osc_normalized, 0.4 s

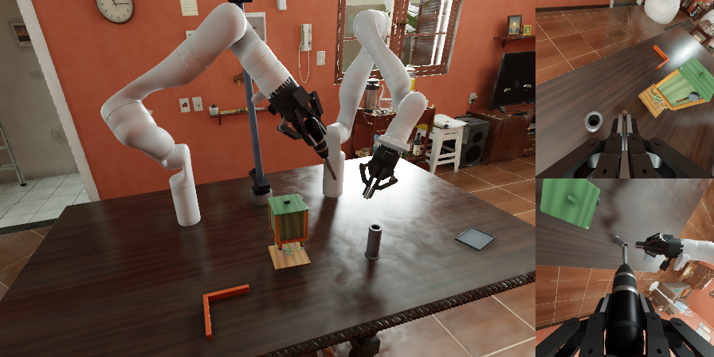R 500 34 452, 14 58 -80, -37 78 50, 36. L 453 244 224, 31 -61 -73, -65 -70 31, 2. Camera 1140 -254 665, -87 22 -43, 27 96 -5

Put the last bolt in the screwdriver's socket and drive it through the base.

[0.000, 0.000, 0.000, 0.000, 0.000, 0.000, 1.00, -0.058, -0.346, 0.126, 0.028, -0.405, -0.373, 0.99]
